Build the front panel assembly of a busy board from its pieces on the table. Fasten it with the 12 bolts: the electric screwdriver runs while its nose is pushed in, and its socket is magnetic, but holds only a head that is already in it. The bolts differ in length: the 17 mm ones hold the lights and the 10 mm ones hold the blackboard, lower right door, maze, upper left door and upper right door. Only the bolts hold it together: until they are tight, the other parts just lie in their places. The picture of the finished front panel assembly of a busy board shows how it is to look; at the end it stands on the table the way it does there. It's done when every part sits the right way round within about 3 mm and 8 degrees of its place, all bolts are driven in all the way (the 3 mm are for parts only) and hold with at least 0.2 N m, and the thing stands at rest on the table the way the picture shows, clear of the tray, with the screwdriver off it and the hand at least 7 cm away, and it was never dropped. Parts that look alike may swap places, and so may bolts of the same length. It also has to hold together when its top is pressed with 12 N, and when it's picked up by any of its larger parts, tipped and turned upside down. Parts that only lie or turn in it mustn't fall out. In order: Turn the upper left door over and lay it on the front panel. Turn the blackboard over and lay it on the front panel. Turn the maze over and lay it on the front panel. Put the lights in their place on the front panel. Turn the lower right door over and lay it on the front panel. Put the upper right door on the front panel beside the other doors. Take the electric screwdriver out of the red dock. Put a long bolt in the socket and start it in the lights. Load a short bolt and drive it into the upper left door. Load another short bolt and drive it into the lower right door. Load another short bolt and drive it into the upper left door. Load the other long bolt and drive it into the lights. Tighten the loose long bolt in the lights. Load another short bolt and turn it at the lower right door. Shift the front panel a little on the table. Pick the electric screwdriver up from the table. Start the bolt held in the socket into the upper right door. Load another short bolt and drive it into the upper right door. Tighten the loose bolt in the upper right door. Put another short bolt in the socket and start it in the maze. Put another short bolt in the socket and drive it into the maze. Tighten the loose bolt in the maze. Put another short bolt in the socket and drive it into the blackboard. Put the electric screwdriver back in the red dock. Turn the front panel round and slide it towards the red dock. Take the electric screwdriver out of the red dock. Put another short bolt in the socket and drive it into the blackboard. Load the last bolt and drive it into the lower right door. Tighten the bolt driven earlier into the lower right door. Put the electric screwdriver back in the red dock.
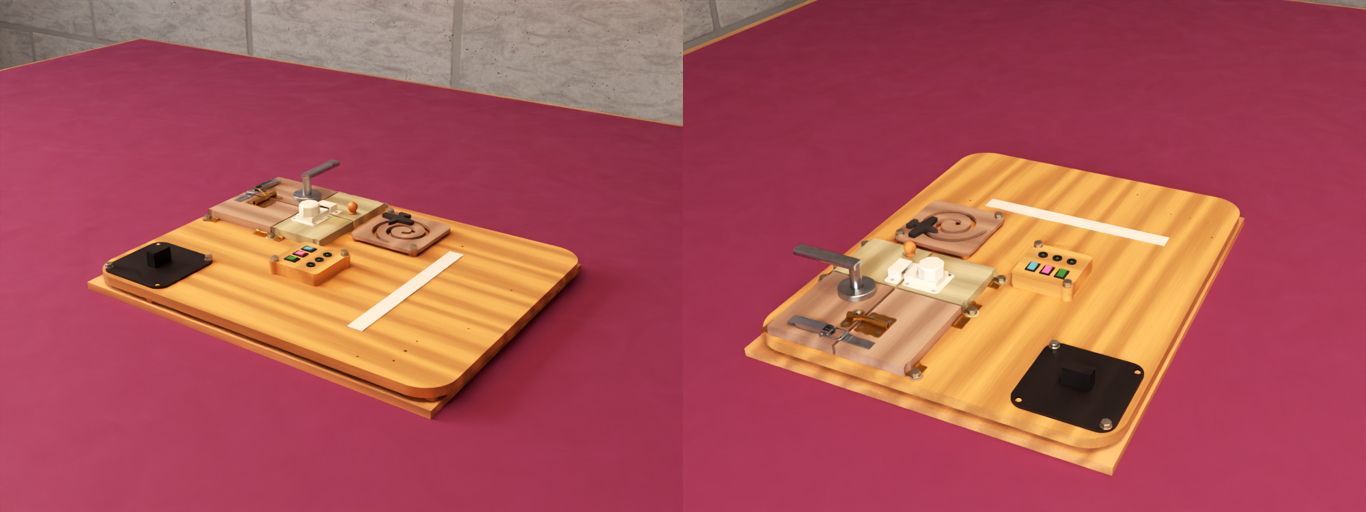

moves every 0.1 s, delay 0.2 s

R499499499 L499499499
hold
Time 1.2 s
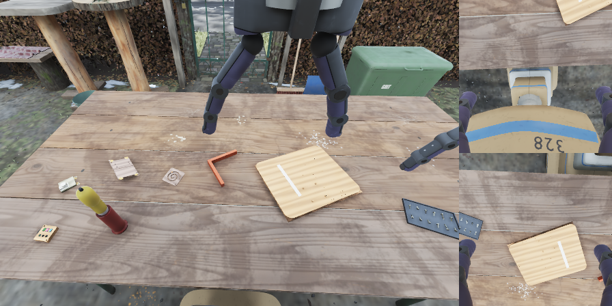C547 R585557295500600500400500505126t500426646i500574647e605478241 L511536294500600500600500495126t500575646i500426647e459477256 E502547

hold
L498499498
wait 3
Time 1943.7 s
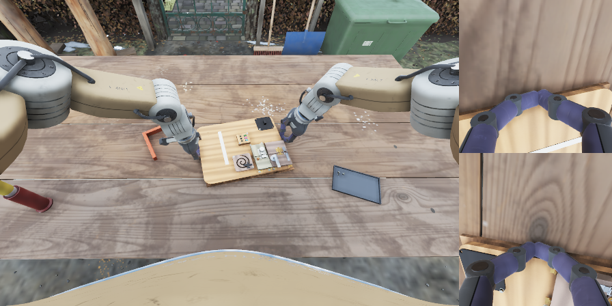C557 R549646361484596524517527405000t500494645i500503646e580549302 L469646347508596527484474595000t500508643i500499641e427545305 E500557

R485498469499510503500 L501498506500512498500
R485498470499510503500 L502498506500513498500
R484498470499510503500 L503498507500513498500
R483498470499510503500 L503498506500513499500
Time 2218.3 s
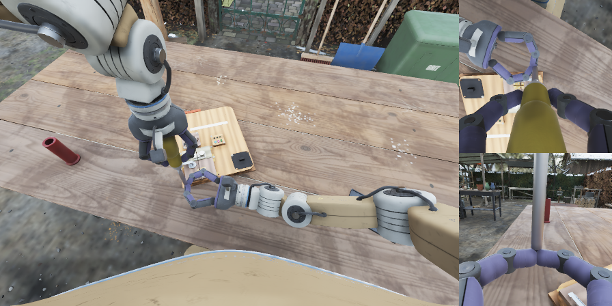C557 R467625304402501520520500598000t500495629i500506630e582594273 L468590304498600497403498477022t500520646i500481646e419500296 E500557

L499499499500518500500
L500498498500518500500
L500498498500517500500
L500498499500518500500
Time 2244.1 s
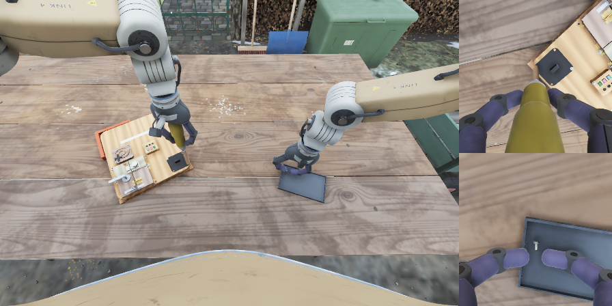C557 R547645323488599502596513475012t500486630i500514631e592540301 L463611332498600498402499519022t500520646i500481646e422524305 E500557

L499499500
L499499499
L499498498
hold
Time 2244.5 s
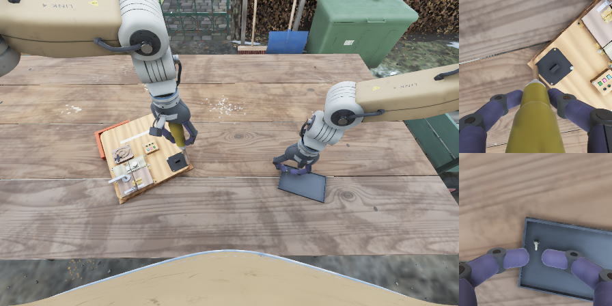C557 R547646323488599502596513475012t500486630i500514631e592540300 L463611332498600498402499519022t500519646i500481646e422524305 E500557

hold
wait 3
Le498523503
hold
L498500498
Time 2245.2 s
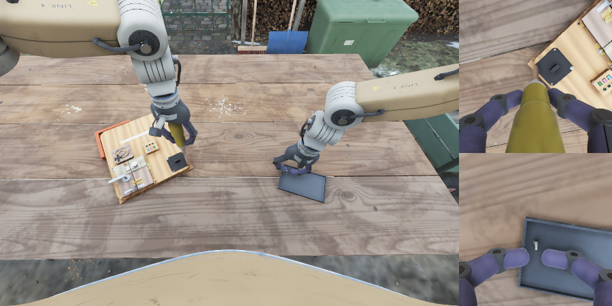C557 R547645323487599502596513475012t500486630i500514631e592540300 L463611332498600498402499519022t500520646i500481646e422524305 E500557

L500500498e503497500
L500500498
L499501498e503496500
hold
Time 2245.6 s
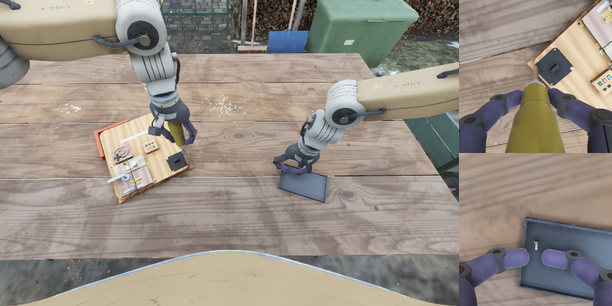C557 R547644323488599502596513475012t500486630i500514631e592540300 L463610332499600498402499519022t500519646i500481646e421528305 E500557

L499502498e503497500
R500499499 L500503498
Le503497500
L499502498i500542473
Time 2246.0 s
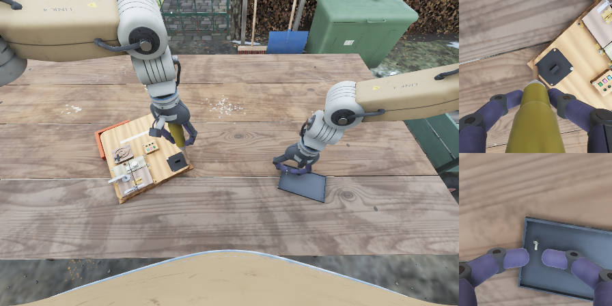C557 R547645323488599502596513475012t500486630i500514631e592540301 L463612332498600498402499519022t500519646i500481646e421527305 E500557

hold
hold
hold
hold
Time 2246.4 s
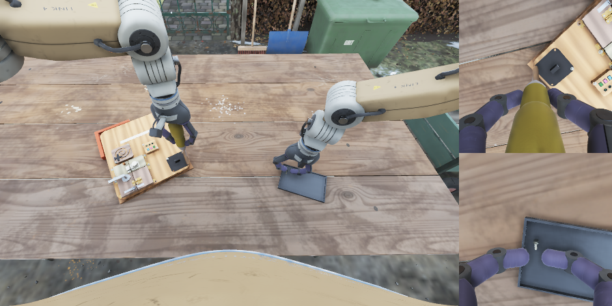C557 R547645323487599502596513475012t500486630i500514631e592540301 L463612332498600498402499519022t500519646i500481646e422526305 E500557

hold
hold
hold
hold
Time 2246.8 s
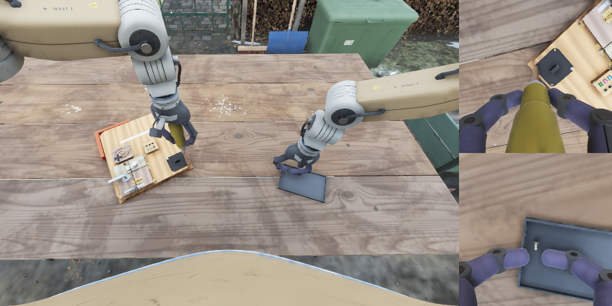C557 R547645323487599502596513475012t500486630i500514631e592540301 L463612332498600498402499519022t500519646i500481646e422526305 E500557

hold
hold
hold
L499499499
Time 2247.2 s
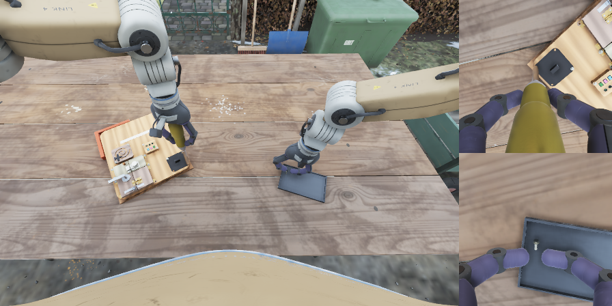C557 R547645323487599502596513475012t500486630i500514631e592540301 L463612332498600498402499519022t500519646i500481646e422526305 E500557

L499498499e503496500
L499498498
L499498498e503494499
L499497498
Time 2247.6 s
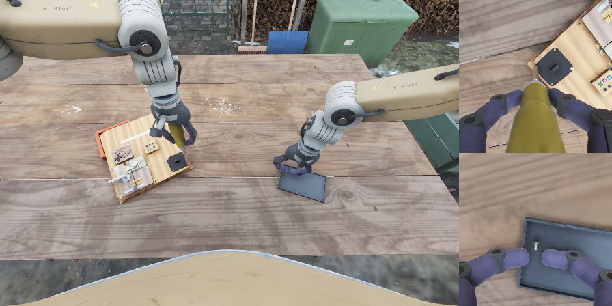C557 R547646324487599502596513475012t500486630i500514631e592541301 L463612332498600498402499519022t500520646i500481646e422526305 E500557

hold
hold
hold
hold
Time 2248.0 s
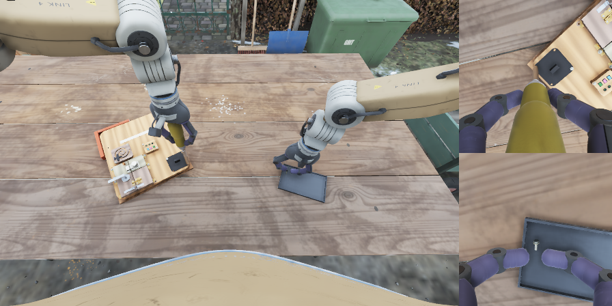C557 R547645323487599502596513475012t500486630i500514631e592540300 L463611332498600498402499519022t500520646i500481646e422523304 E500557

hold
hold
hold
hold
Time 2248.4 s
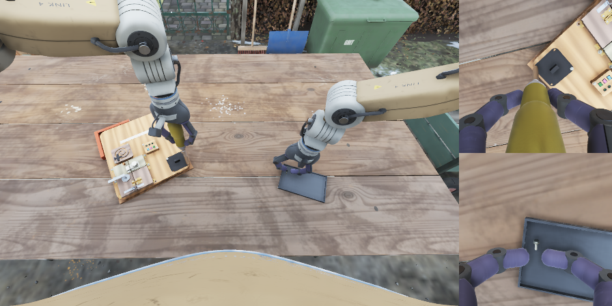C557 R547645323488599502596513475012t500486630i500514631e592540300 L463611332498600498402499519022t500520646i500481646e422523305 E500557

hold
Li500542474
hold
hold
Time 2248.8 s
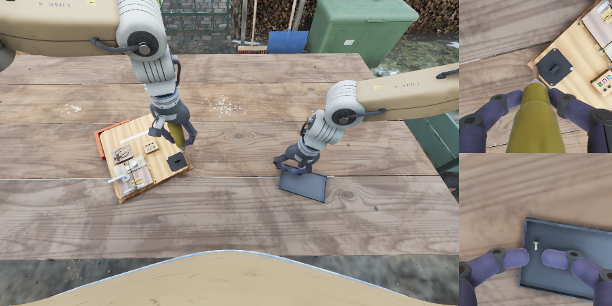C557 R547645323488599502596513475012t500486630i500514631e592540300 L463611332498600498402499519022t500520646i500481646e422523305 E500557

hold
hold
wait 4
Lt500469484
hold
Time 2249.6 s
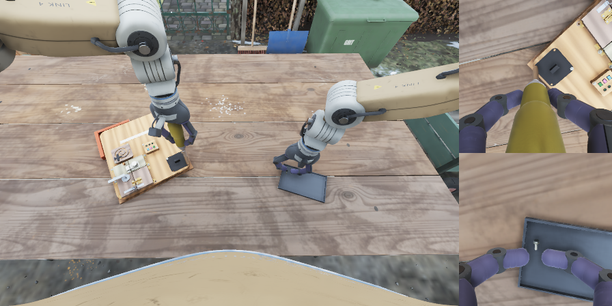C557 R547645323488599502596513475012t500486630i500514631e592540300 L463611332498600498402499519022t500520646i500481646e422523305 E500557

hold
hold
hold
hold
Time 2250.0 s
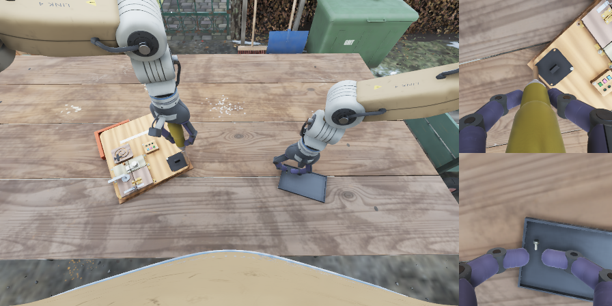C557 R547645323488599502596513475012t500486630i500514631e592540300 L463611332498600498402499519022t500519646i500481646e422523305 E500557

hold
hold
hold
hold
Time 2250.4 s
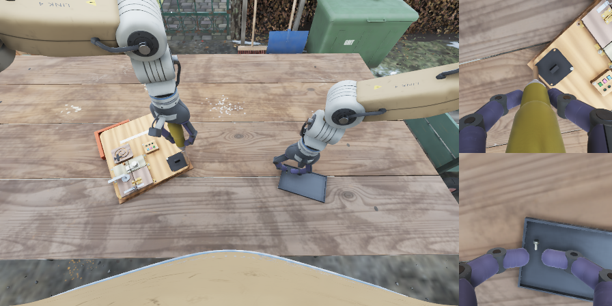C557 R547645323488599502596513475012t500486630i500514631e592540300 L463611332498600498402499519022t500519646i500481646e422523305 E500557

hold
Lt500472486i500539477
Lt500478491i500532484
Lt500484494i500523490
Lt500489497i500516494
L500497499t500492498i500512496e504496500
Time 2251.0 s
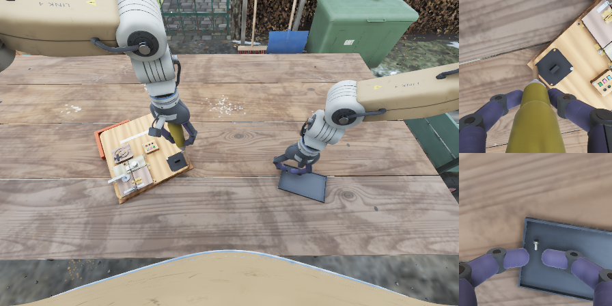C557 R547645323488599502596513475012t500486630i500514631e592540300 L463611332498600498402499519022t500520646i500481646e422523305 E500557

L500496499t500494498i500509497
Lt500495499i500507498e503494499
Li500505498
Lt500496499i500504499
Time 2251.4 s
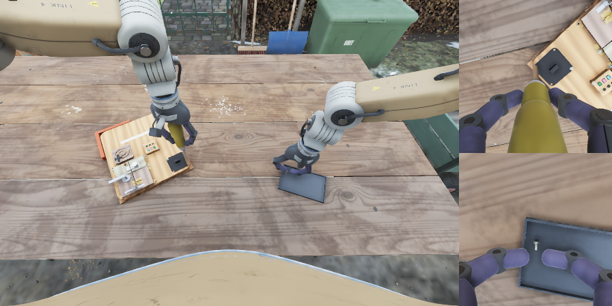C557 R547646323488599502596513475012t500486630i500514631e592540300 L463611332498600498402499519024t500521647i500480646e423522304 E500557

L500497498500500499500
Lt500497499i500504499
L499498499500500499500i500504499
Li500503499
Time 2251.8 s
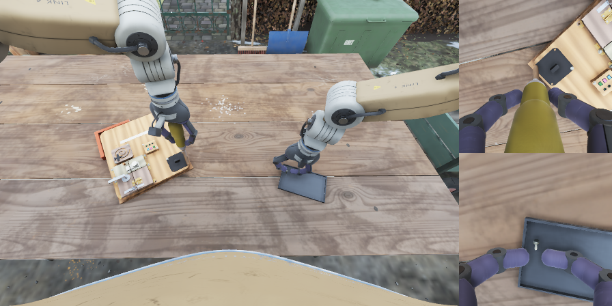C557 R547645323488599502596513475012t500486630i500514631e592540300 L463611332499600498402499519026t500521647i500479647e422521304 E500557

L499499498501500499500
Lt500498499
L499500498500500500500
L499501499i500503499
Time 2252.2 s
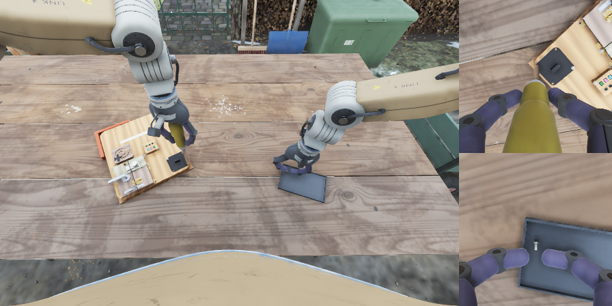C557 R547645323487599502596513475012t500486630i500514631e592540300 L463611332500600499402500519026t500521647i500479647e421521304 E500557

hold
L500501499
hold
hold
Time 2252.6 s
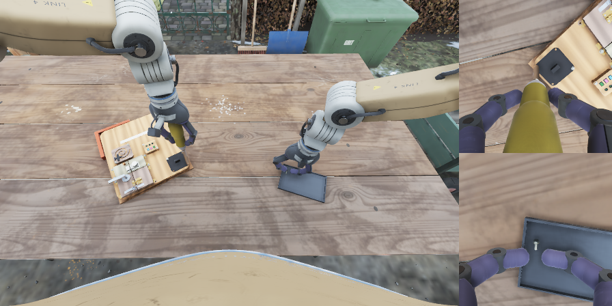C557 R547645323487599502596513475012t500486630i500514631e592540301 L463611332500600499402500519026t500521646i500479647e421521304 E500557

hold
hold
hold
hold
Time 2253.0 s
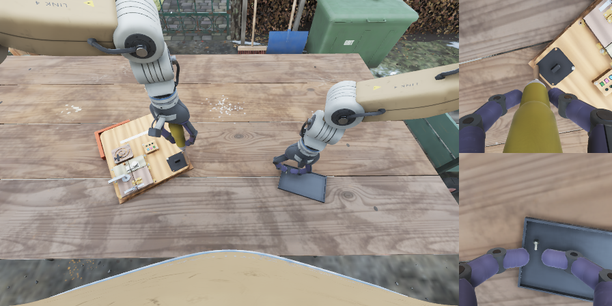C557 R547645323487599502596513475012t500486630i500514631e592540301 L463611332500600499402500519026t500521646i500479647e422521304 E500557

hold
hold
hold
hold
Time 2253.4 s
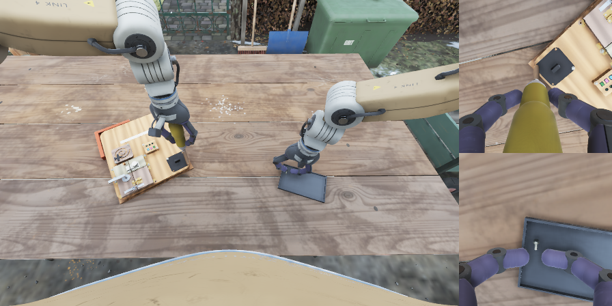C557 R547645323488599502596513475012t500486630i500514631e592540301 L463611332500600499402500519026t500521646i500479647e422521304 E500557

hold
hold
hold
hold
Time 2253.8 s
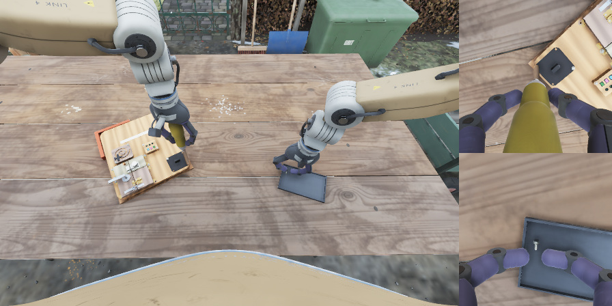C557 R547645323487599502596513475012t500486630i500514631e592540301 L463611332500600499402500519026t500521646i500479647e422521304 E500557

hold
hold
hold
hold
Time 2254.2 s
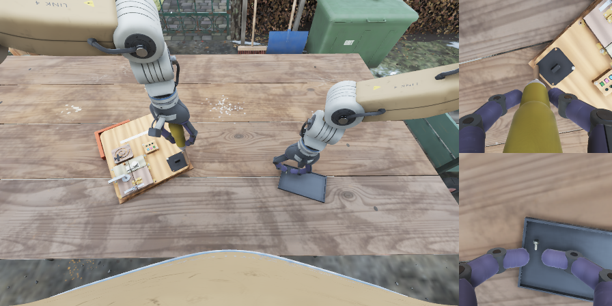C557 R547645323488599502596513475012t500486630i500514631e592540301 L463611332500600499402500519026t500521646i500479647e422521304 E500557

hold
hold
hold
hold
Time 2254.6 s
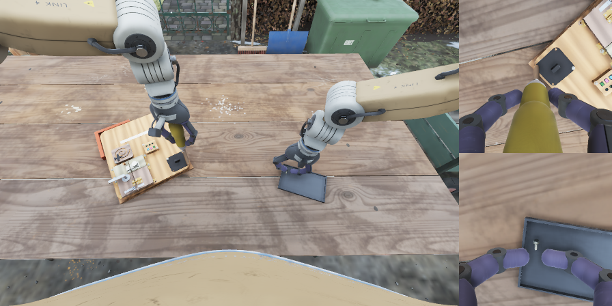C557 R547645323487599502596513475012t500486630i500514631e592540301 L463611332500600499402500519026t500521646i500479647e422521304 E500557

hold
hold
hold
hold
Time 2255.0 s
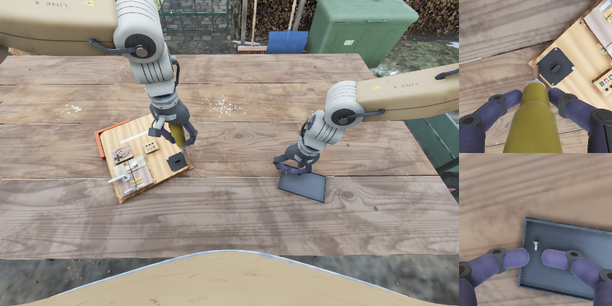C557 R547645323488599502596513475012t500486630i500514631e592540301 L463611332500600499402500519026t500521646i500479647e422521304 E500557

hold
hold
hold
hold
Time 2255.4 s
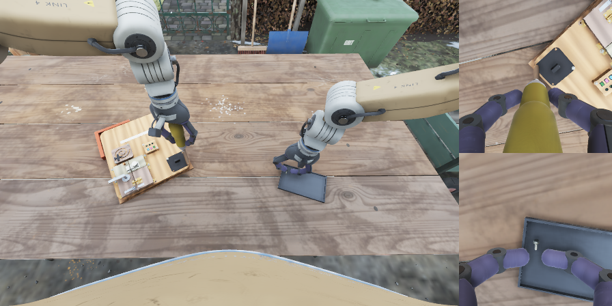C557 R547645323488599502596513475012t500486630i500514631e592540301 L463611332500600499402500519026t500521646i500479647e422521304 E500557

hold
hold
L499501498t500499500i500501500
Lt500501500i500499500
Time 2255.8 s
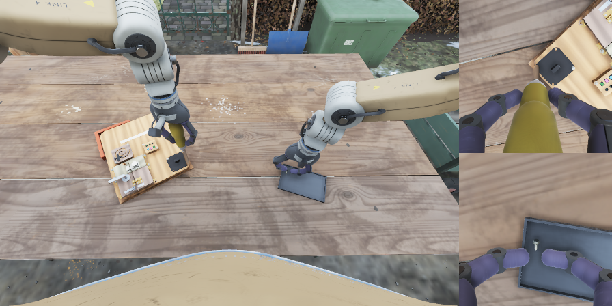C557 R547645323488599502596513475012t500486630i500514631e592540301 L463611332500600499402500519026t500521646i500479647e422521304 E500557

Lt500503500i500498500
L499500499i500498500
Li500498500
Lt500501500i500499500
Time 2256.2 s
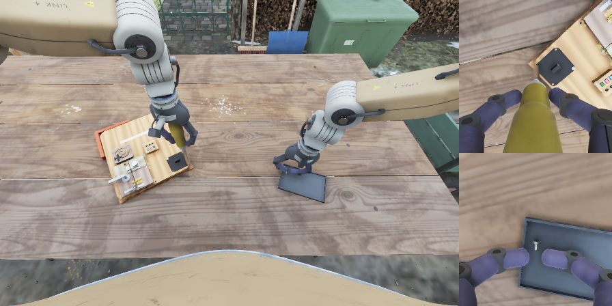C557 R547645323488599502596513475012t500486630i500514631e592540301 L463612332500600499402500519029t500523646i500478647e421521304 E500557

Lt500503500i500497500
Lt500501500i500499500
Lt500503500i500497500
hold
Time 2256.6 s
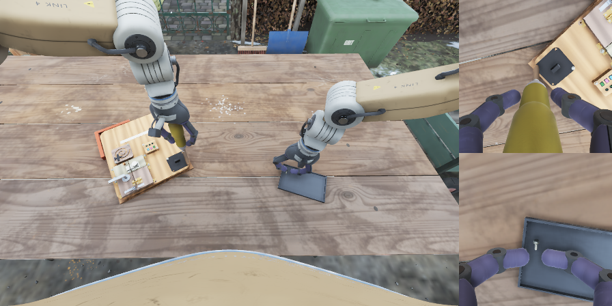C557 R547645323488599502596513475012t500486630i500514631e592540301 L463612332500600499402500519034t500526646i500475647e421521304 E500557

hold
L499500498501500500500
hold
hold
